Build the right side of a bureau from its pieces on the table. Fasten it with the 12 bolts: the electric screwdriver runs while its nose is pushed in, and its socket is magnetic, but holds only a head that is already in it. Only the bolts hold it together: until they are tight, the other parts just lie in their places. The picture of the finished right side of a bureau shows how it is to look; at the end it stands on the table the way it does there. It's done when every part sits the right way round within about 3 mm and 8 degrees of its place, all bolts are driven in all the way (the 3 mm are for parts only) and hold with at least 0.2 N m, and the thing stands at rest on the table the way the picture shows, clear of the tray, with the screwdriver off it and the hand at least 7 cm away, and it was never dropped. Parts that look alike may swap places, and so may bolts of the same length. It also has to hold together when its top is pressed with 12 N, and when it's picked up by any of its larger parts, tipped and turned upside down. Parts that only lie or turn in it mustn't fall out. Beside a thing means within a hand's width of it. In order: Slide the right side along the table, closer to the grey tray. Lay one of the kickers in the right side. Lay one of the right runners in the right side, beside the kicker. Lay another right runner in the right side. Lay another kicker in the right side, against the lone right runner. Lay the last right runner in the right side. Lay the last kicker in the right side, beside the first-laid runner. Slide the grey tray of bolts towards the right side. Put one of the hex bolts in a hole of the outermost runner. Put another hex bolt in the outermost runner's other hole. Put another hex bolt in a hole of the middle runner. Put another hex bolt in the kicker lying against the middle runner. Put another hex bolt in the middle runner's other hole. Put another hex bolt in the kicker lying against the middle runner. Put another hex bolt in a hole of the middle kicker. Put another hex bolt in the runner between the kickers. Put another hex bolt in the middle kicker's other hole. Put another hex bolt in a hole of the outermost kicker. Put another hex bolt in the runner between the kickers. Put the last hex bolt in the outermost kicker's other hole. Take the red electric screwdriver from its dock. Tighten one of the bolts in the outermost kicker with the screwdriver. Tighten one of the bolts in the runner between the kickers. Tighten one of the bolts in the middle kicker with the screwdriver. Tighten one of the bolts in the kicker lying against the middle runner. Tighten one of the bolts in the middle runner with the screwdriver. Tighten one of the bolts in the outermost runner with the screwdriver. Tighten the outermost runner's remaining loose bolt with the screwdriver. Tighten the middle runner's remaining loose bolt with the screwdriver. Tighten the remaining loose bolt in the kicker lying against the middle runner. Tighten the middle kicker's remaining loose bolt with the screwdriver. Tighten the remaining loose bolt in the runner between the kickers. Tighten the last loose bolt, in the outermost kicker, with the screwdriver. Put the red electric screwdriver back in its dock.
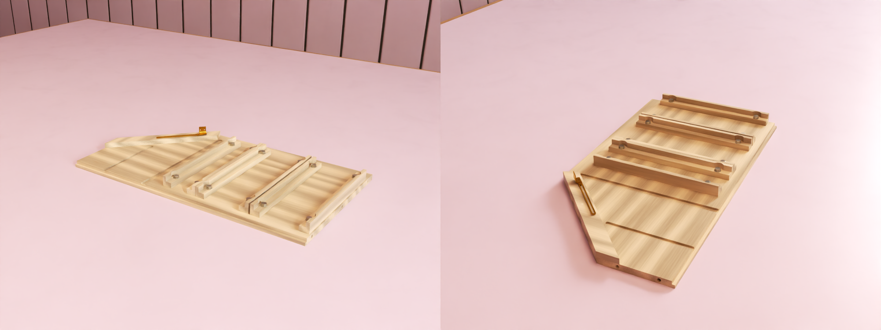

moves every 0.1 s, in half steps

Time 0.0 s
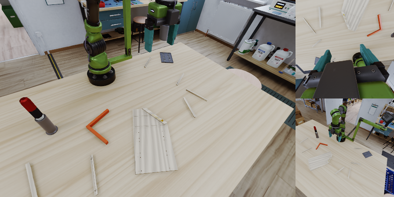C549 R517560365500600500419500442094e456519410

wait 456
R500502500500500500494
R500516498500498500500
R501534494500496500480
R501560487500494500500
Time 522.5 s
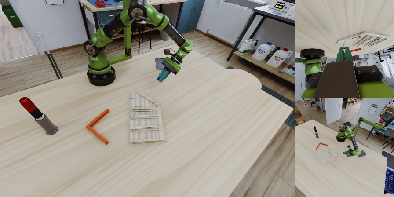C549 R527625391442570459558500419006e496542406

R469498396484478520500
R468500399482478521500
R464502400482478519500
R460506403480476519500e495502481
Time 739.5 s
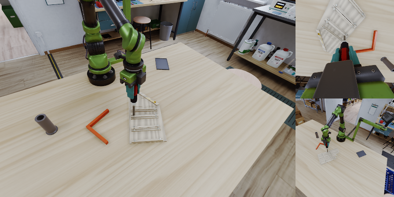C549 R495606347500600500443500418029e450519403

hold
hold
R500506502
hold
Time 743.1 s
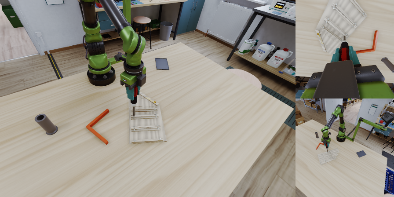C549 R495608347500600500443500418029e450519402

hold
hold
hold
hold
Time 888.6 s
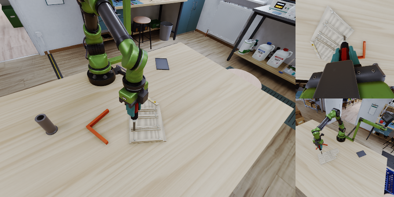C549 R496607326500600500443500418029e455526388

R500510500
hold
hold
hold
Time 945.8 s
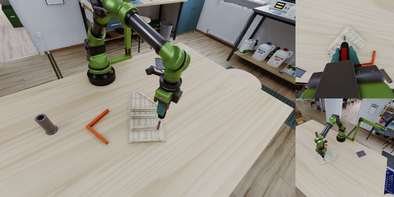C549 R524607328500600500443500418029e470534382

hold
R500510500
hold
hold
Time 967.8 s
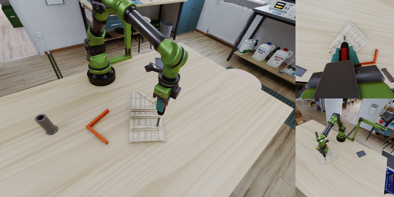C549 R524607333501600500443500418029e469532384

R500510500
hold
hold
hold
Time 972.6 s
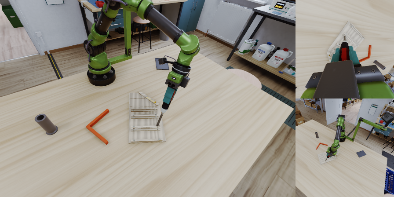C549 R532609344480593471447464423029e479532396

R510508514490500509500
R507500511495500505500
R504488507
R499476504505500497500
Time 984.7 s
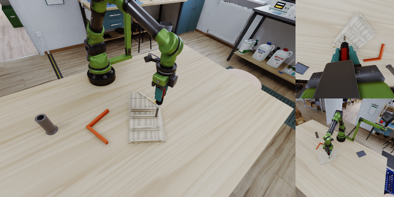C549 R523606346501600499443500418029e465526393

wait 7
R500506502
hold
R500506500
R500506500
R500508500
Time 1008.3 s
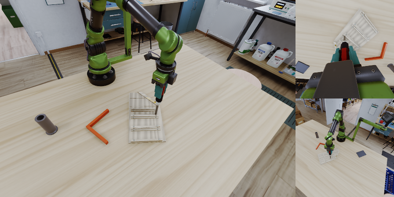C549 R523606349500600500443500418029e465525395

R500506500
hold
hold
R500508502
hold
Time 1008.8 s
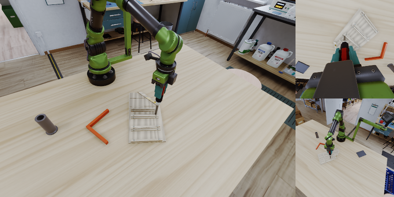C549 R523606349500600500443500418029e465525395

hold
hold
hold
hold
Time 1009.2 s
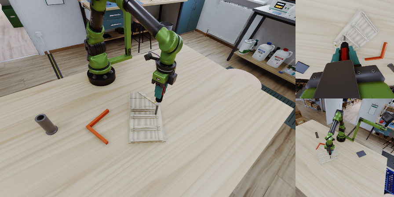C549 R523606349500600500443500418029e465525395

hold
hold
hold
hold
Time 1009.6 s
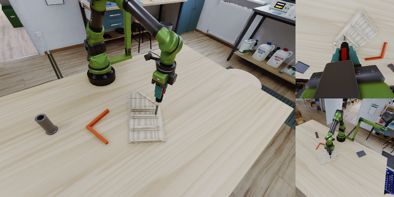C549 R523606349500600500443500418029e465525395

R500508500
R498510500
R498512500
hold
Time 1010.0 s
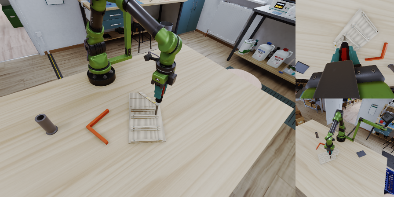C549 R523607349500600500443500418029e465525395

hold
R500510500
hold
hold
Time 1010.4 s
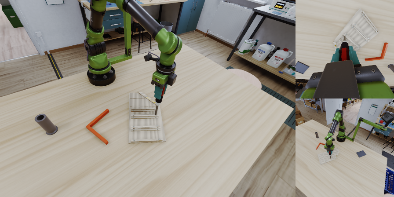C549 R523607349500600500443500418029e465525395

hold
R498510500
hold
hold
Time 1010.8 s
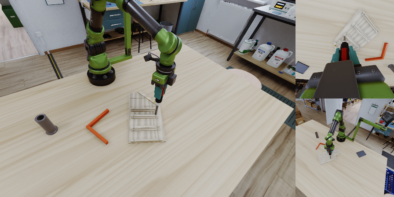C549 R523607349501600500443500418029e465525395

hold
hold
R500510500
hold
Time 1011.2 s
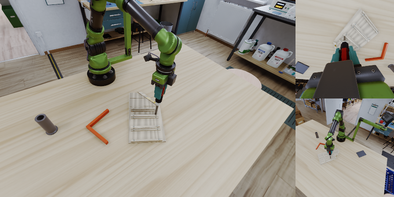C549 R523607349500600500443500418029e465525395

hold
hold
hold
hold
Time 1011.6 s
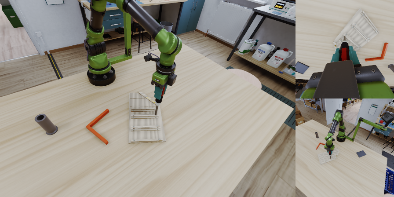C549 R523608349500600500443500418029e465525395

hold
R500510500
hold
hold
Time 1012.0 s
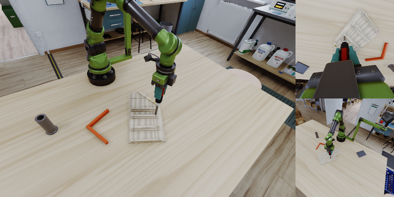C549 R523608349500600500443500418029e465525395

R498510500
hold
hold
hold
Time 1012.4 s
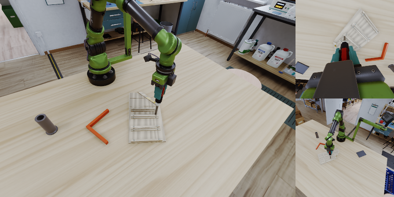C549 R523608349501600500443500418029e465525395

R500510500
hold
hold
hold
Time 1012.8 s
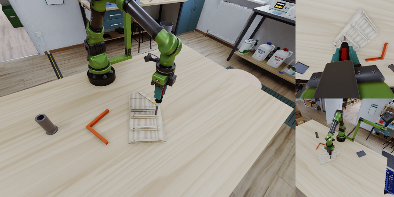C549 R523608349500600500443500418029e465525395

hold
R498510500
hold
hold
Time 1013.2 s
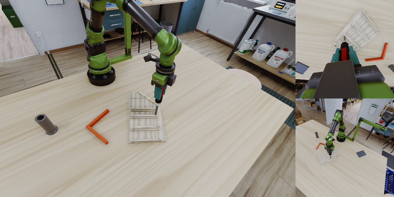C549 R523608349500600500443500418029e465525395

hold
R500512500
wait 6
R499508502
R499500502
R501494504498500500500
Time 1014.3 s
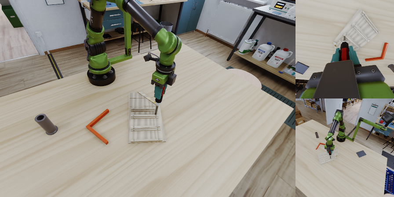C549 R523607350501600499443500418029e465525395

R507496511495500503500
R512500518489500507500
R515502521488500509500
R518502523486500511500
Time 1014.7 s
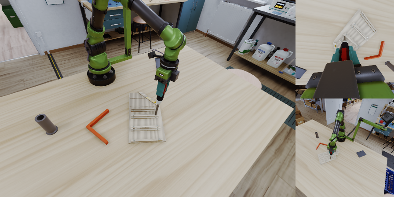C549 R525607353494599490443488418029e466525398

R518504524486500511500
R519506526484500512500
R517508527484500512500
R516508525484500512500
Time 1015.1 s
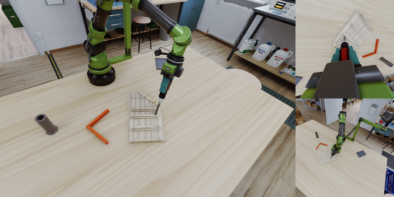C549 R529608358483596476446471421029e472526401

R515508521486500510500
R513508520488500509500
R510508514490500509500
R509502510493500506500
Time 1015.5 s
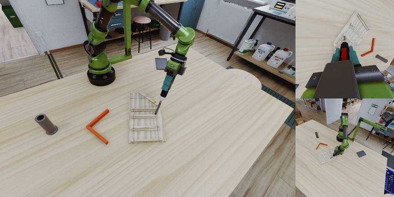C549 R532610362477591467448459425029e477528404

R506492507
R501480504504500499500
R493470496511500493500
R485468489518500488500
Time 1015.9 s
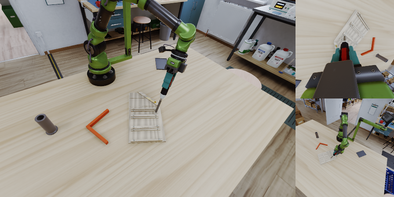C549 R532606362478593469448462424029e475527404

R480474484523500482500
R477480483524500482500
R475484479526500481500
R477488481524500482500
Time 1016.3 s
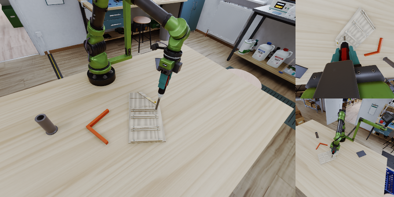C549 R526602358493599490444488418028e467524402

R479494482521500485500
R485496487516500488500
R492498494509500494500
hold
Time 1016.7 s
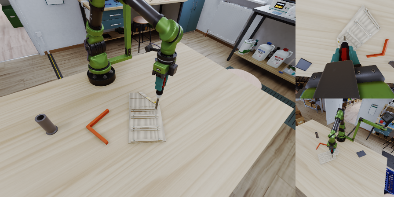C549 R523601356500600500443500418029e463523400

hold
hold
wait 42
R498500500
R495506503
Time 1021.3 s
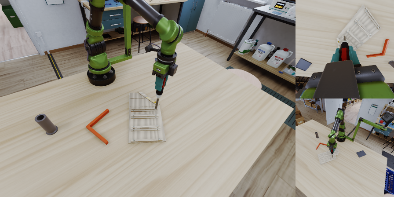C549 R523602356500600499443499418029e463523400

R491512506
R493512506
R497510503
R498506500
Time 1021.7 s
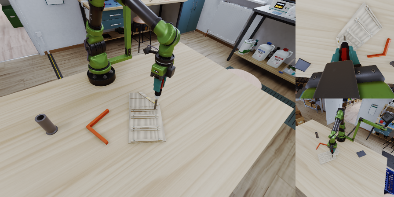C549 R522604357500600499443500418029e462522400

hold
hold
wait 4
R502500501
hold
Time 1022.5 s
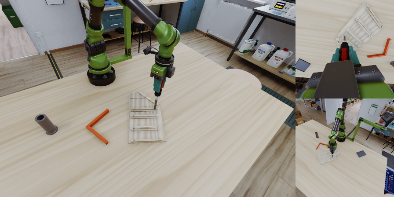C549 R522605357500600499443500418029e462522400

R502500500
R502502500
R500502500
R500502500
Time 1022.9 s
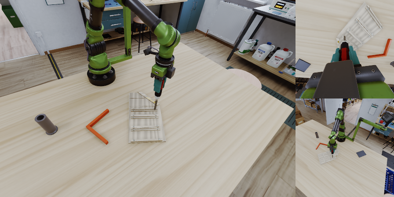C549 R522605357500600499443500418029e463523400

R500504500
hold
R500502500502500500500
R500504500
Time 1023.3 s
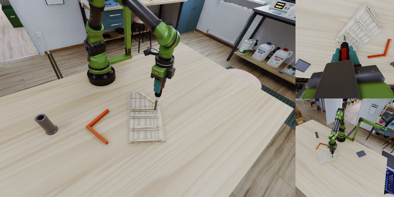C549 R522606357500600499443500418029e463523400

R502504500
hold
R500506500
hold
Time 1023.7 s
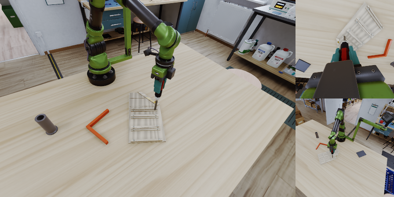C549 R523606357500600500443500418029e463523400

hold
R500504502
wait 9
R500506500
hold
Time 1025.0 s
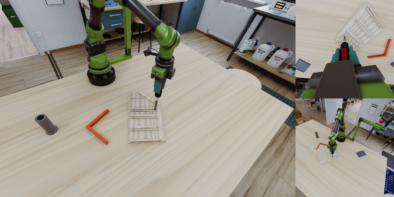C549 R523606357500600500443500418029e463523400

hold
R500506502
hold
R500506500
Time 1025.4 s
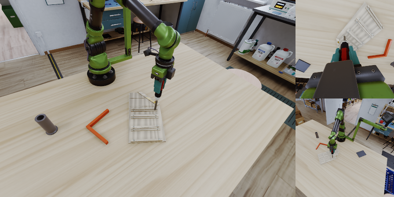C549 R523606357500600500443500418029e463523400

R500508500
hold
hold
hold
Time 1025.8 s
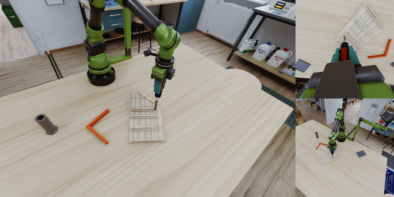C549 R523606357500600500443500418029e463523399

hold
hold
hold
hold
